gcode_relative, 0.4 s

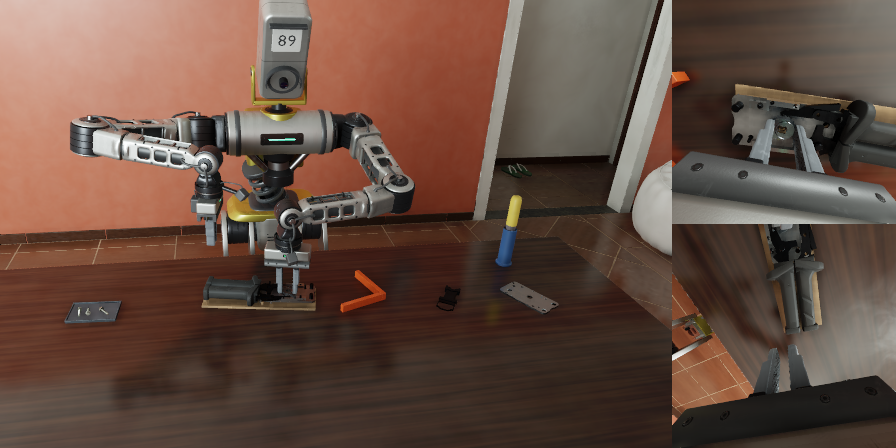R 297 -202 148, 0 -1 -100, 98 -19 0, 13. L 379 -19 37, -1 0 -100, -27 -96 0, 27. Base. Camera 1597 -203 823, -87 22 -44, 22 98 5

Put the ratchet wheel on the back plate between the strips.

T2 G91 G1 X0.4 Y-0.2 Z-0.1 A-0.1 B0.1 C0.2 S41.2
